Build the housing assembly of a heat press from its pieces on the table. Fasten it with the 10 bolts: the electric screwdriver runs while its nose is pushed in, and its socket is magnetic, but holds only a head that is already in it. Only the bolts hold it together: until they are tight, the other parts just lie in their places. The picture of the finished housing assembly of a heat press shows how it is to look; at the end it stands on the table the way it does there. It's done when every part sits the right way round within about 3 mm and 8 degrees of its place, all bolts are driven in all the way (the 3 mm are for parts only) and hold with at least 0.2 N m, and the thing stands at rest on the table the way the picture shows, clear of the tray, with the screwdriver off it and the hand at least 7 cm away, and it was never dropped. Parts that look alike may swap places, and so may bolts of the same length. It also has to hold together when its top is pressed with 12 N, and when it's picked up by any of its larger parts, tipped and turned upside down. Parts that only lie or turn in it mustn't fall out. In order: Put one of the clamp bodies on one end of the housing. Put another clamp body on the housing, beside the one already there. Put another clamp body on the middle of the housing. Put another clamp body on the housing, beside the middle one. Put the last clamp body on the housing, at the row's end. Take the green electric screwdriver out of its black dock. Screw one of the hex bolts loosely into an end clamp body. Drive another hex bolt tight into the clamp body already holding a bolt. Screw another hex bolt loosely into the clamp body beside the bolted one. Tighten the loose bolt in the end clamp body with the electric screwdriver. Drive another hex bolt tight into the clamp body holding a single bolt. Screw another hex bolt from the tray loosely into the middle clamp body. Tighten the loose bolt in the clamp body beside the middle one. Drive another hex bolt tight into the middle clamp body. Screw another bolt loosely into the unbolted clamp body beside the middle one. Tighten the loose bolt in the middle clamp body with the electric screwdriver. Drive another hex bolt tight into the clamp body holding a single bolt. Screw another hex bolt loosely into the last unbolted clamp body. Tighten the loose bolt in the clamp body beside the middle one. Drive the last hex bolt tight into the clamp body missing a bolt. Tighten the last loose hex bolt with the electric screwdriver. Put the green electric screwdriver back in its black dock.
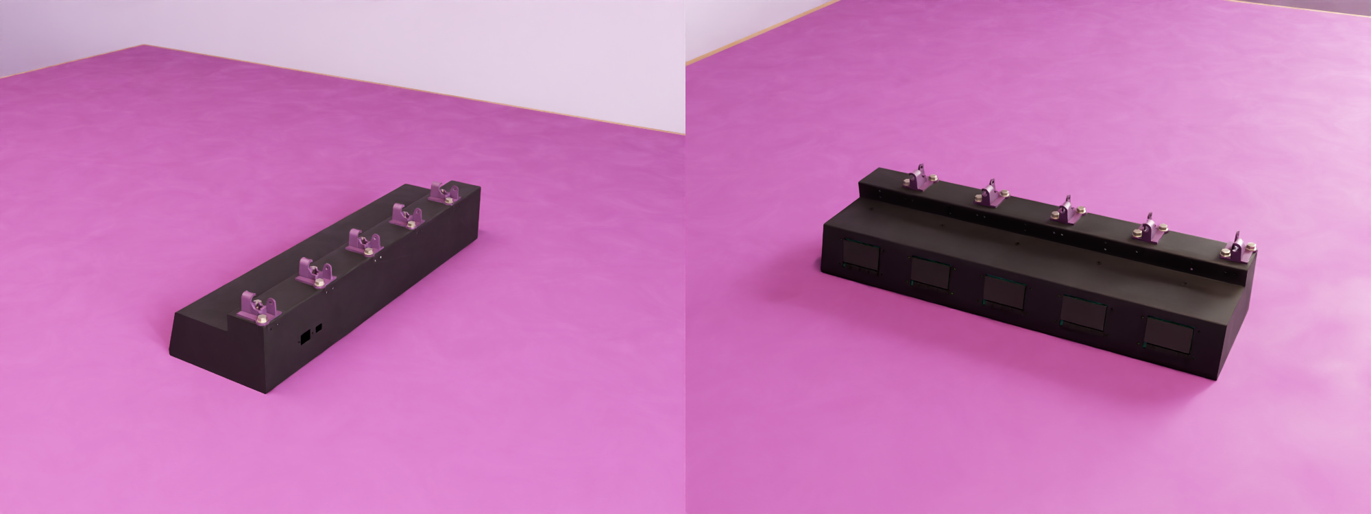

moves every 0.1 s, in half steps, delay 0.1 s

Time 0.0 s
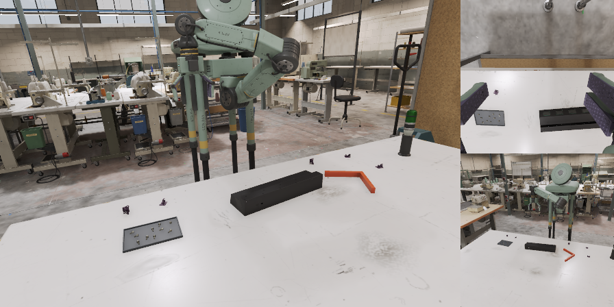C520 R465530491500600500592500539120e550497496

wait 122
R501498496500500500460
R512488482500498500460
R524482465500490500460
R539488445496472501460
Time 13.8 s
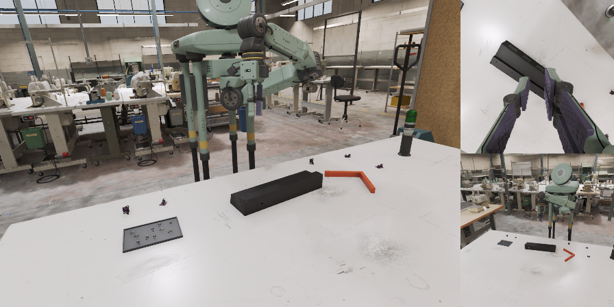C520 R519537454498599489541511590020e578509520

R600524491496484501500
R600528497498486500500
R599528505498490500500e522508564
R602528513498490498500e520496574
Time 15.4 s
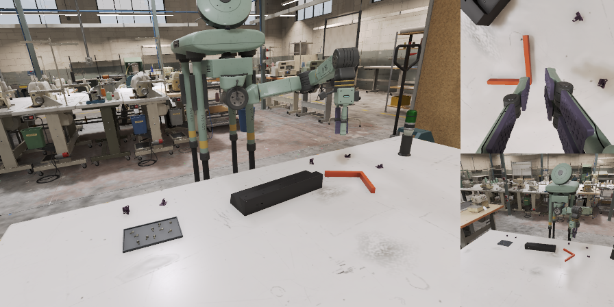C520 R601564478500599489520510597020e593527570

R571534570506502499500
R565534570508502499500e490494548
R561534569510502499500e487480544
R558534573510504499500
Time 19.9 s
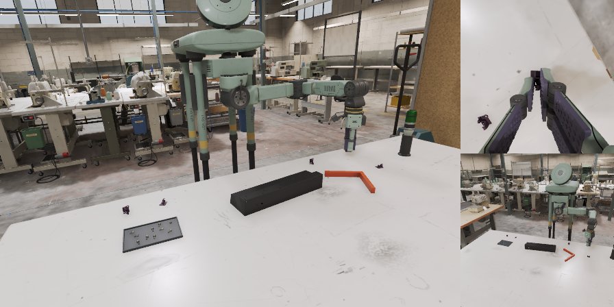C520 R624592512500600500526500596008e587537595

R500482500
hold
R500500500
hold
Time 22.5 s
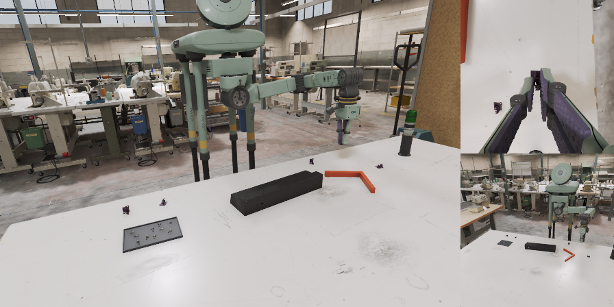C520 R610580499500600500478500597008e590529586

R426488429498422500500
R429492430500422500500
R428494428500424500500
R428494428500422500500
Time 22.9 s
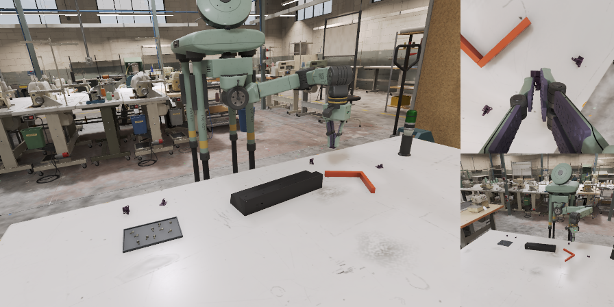C520 R594577483501600500427500568008e592523573

R429494430498424502500
R428496428498422500500
R426500429498420500500
R427500431498424500500
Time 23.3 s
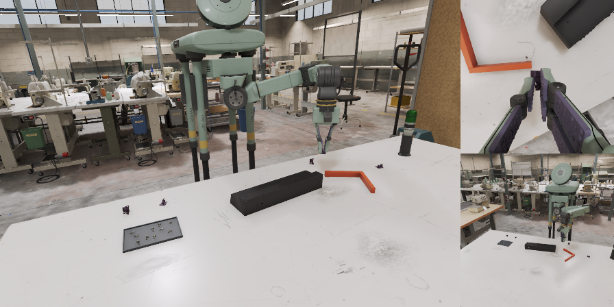C520 R578576467500600501401500516008e591517556

R432500438500426500500
R443504447500434500500e484492438
R454508457498448500500
R470512470498470500500
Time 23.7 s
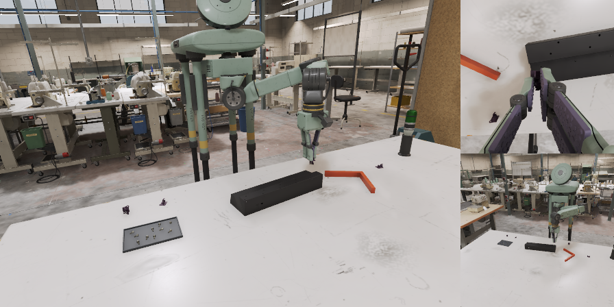C520 R563577453500600501408501462008e588513539

R483510480498488500500
R493506491
hold
hold
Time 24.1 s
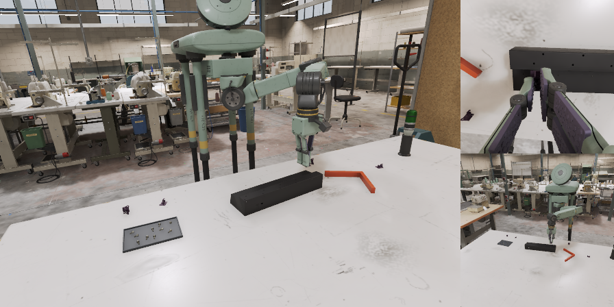C520 R559579448500600500414500449008e586514534

hold
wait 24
R500502498
R505506489
R510512481
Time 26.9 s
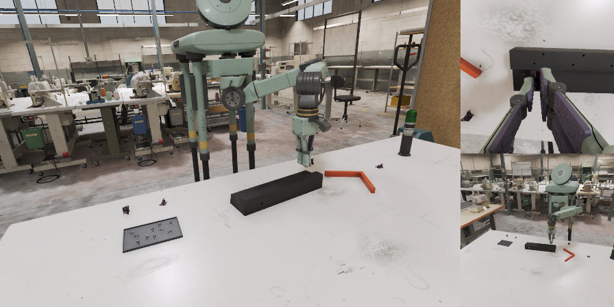C520 R559579448500600500414500449008e586514534

R509518479
R506522483500502500500
R505520491
R501518496
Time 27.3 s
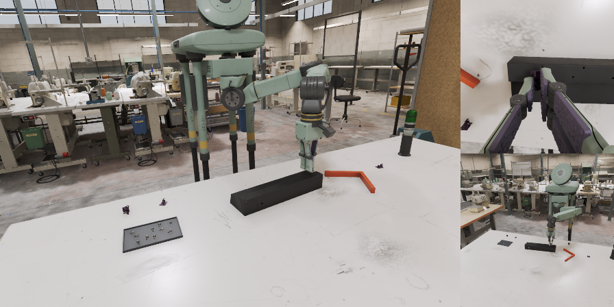C520 R561583444500600500414500450008e586516531

R500512498
R500508498
R500506500
R500506500
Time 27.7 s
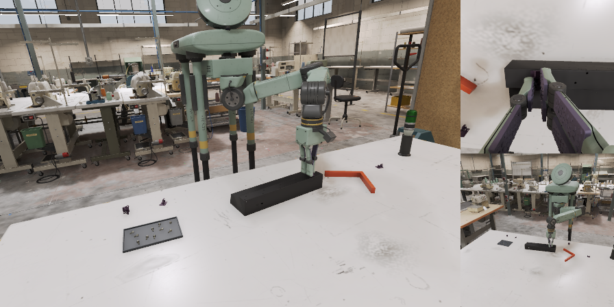C520 R561586444500600500414500450008e586518530

hold
hold
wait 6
R500502500
hold
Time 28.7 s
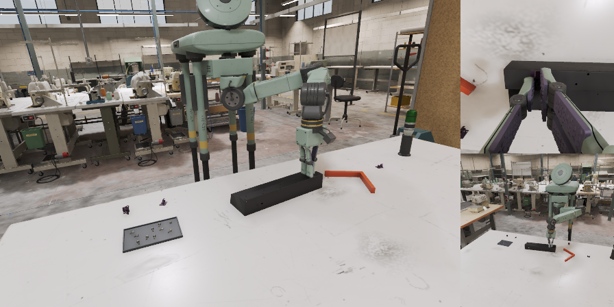C520 R561586444500600500414500450008e586518530

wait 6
R500502502
hold
hold
hold
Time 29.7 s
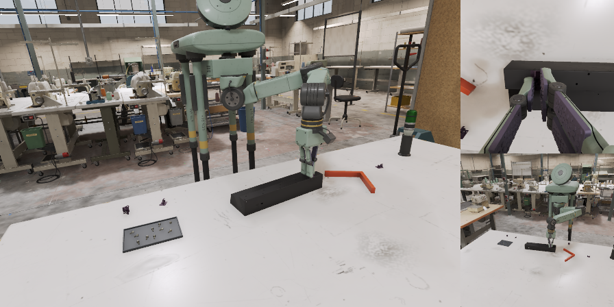C520 R561587444500600500414500450008e586518530

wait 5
R500500500502500500508
hold
R500500500500500500500
R500500500
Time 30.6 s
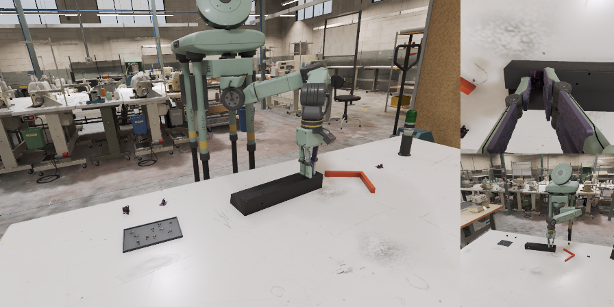C520 R561587444500600501414500450016e586518530

R500498500500500500504
R498490500
R498480502
R495474509
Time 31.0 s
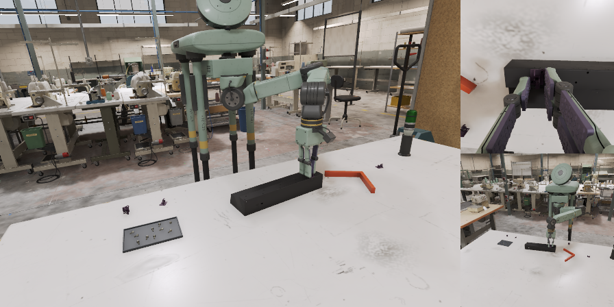C520 R561585444500600501414500450020e586518530

R492470515
R490474517
R490484517
R493492511
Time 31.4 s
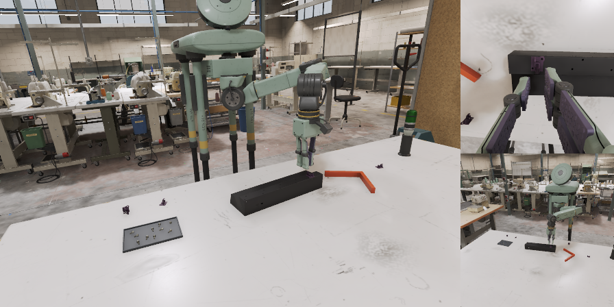C520 R559580447500600501414500450020e586514533

hold
R500500500
hold
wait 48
R510492499500502500500
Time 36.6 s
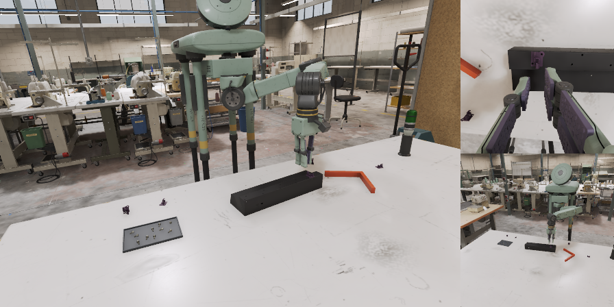C520 R558579448500600501414500450020e586513534

R528482498500506500500
R552480497498514502500
R574486495498524502500
R591490499500530500500
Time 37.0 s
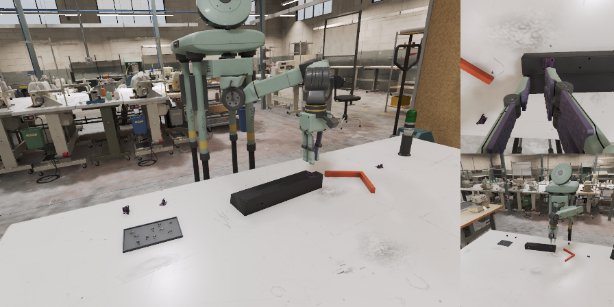C520 R567576448499600500410499457020e587513535

R593492504500534500500
R598494512498538500500
R599498516498540498500
R599502520498544498500
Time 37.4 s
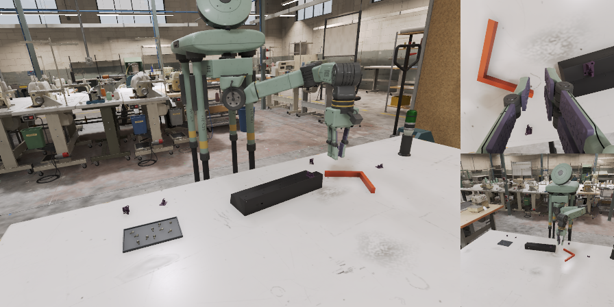C520 R588574449498600500402498482020e588517539

R598506526500546498500
R595506530500548498500
R593506536500554498500
R592508541500558498500
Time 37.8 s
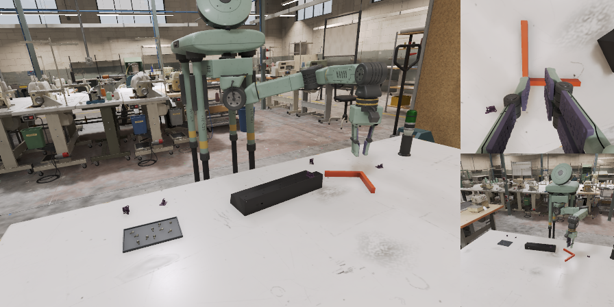C520 R609575455499600500402499518020e590520543

R590508545500562498500
R587510547500568498500
R583512550500576498500
R575514553500582498500
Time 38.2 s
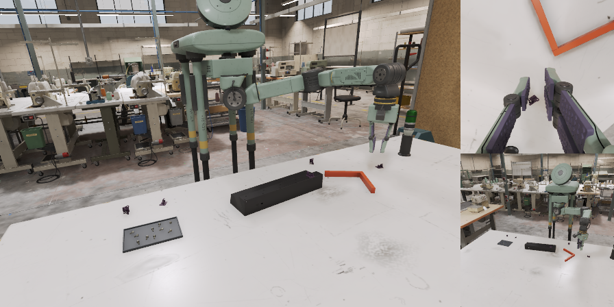C520 R629577465499600500422499563020e592524547

R567512552500582498500
R559512549500584498500
R548512544500582498500
R537514536502560498500
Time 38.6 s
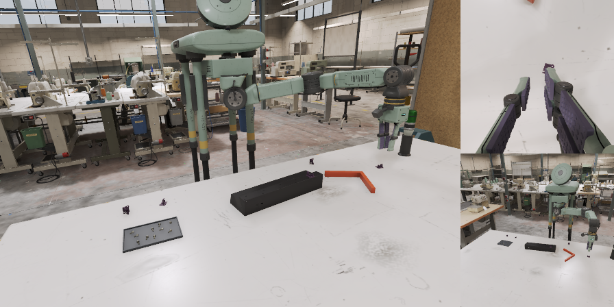C520 R643580476499600499474500597020e593527551

R525516525502528498500
R514514516
R505506507
hold
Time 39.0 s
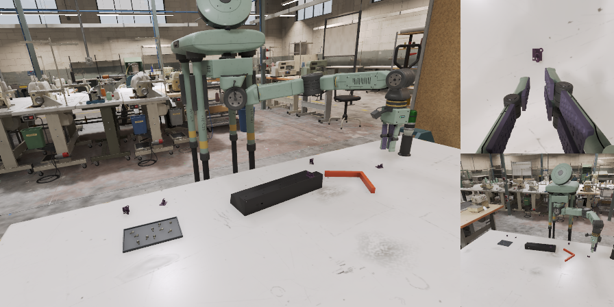C520 R647583481500600500494500600020e593529554

hold
hold
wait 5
R494508499
R480522499
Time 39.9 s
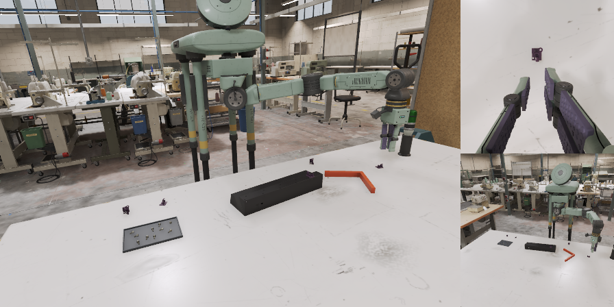C520 R647583481501600500494500600020e593529554

R473538497
R477550497
R484552498
R492544499
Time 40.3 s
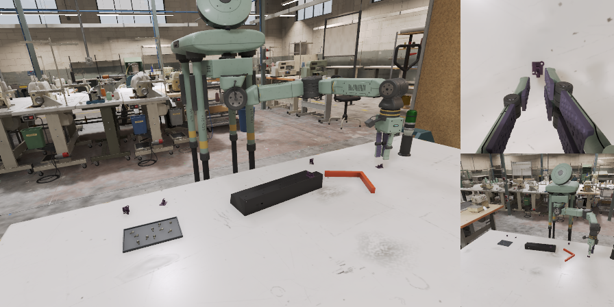C520 R642592481501600500494500600020e594532557

R498530500
R500518500
R500512500
R502508500
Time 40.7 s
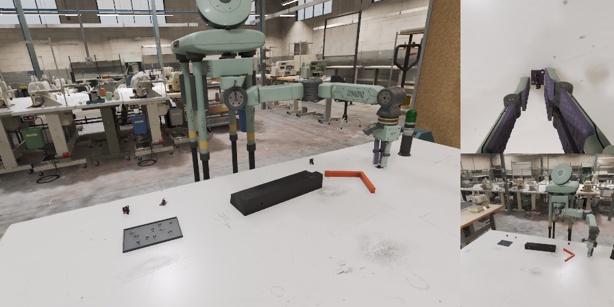C520 R642598481500600500494500600020e594536558

R502504500
R502504500
R500502500500502500486
hold
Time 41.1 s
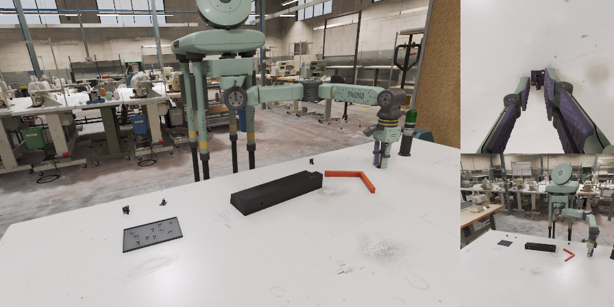C520 R642599481500600500494500600020e594536558

hold
hold
hold
hold
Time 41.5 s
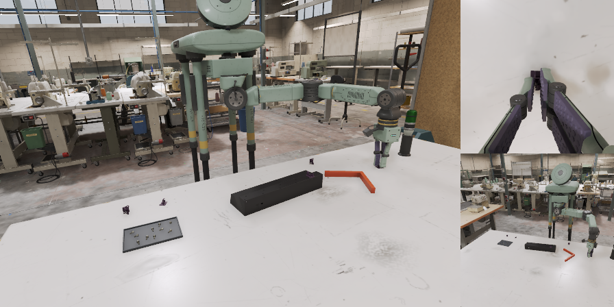C520 R642599481500600500495500600008e594536558

R500500500500500500497
R500490502
R500478502
R500464502
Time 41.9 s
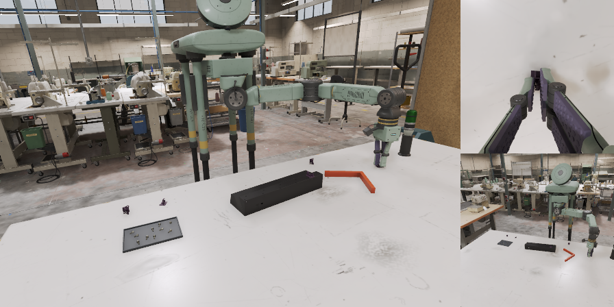C520 R642598481500600500495500600007e594536558

R500454502
R500456500
R500462498
R500478498
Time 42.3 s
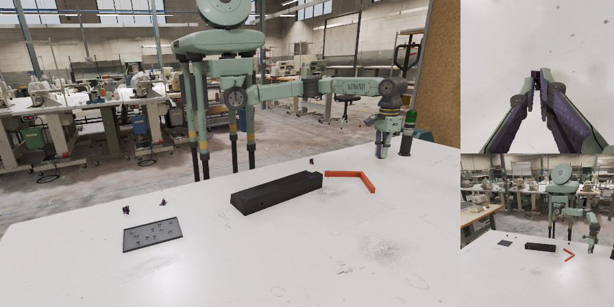C520 R642588481501600500495500600007e594532558

hold
hold
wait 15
R496498499500498500500
R485488494500496500500
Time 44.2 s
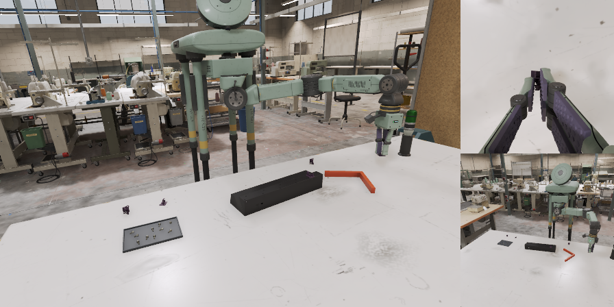C520 R642587481500600500495500600007e594530557

R468478488500488500500
R445474481500470500500
R428476473500454500500
R421480468500446502500
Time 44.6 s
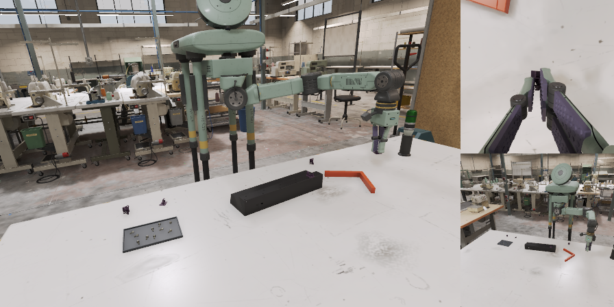C520 R635583478501600500483500599007e593528559

R417482464500444502500
R411486465500444502500
R413488467500446500500
R413492463498446500500
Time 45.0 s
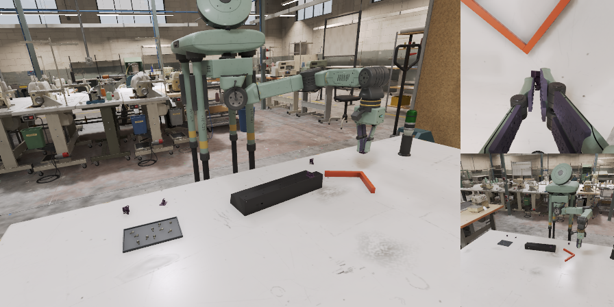C520 R617579471501600500444500583007e593524558

R412496459498446502500
R410496459500446502500
R408494461500446502500e495490464
R413494465500446500500
